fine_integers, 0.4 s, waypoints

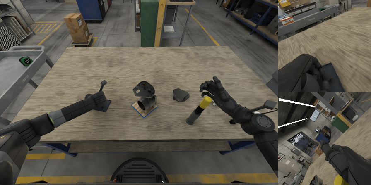R 400 -283 1019, 26 97 0, 97 -26 0, 0, tips 64 96 80, 23 80 105, 5 84 111, -13 78 106, -32 69 91. L 514 290 780, 38 -4 -93, -23 -97 -5, 6, tips 18 -32 106, 18 -62 108, 6 -43 74, -10 -40 66, -21 -39 59. Base. Head 0 50. Camera 77 -1 1411, 63 0 -78, 0 -100 0
39959,-28272,101881,-14015,-10748,-13994,0,6444,9565,7965,2303,8022,10489,480,8411,11149,-1340,7849,10575,-3202,6854,9135,51441,29023,78048,-30543,3799,-6061,572,1771,-3185,10599,1790,-6179,10758,605,-4335,7434,-1006,-4007,6620,-2092,-3885,5924,0,0,0,-1,8712

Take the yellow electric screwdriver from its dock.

39959,-28072,100881,-14023,-10784,-13971,0,6437,9554,8022,2292,8021,10565,501,8447,11176,-1342,7849,10570,-3117,6835,9146,51441,29023,77248,-30524,3843,-6055,584,1771,-3192,10584,1772,-6175,10738,594,-4344,7453,-1006,-4009,6632,-2076,-3884,5909,8,4,-3,-8,8709
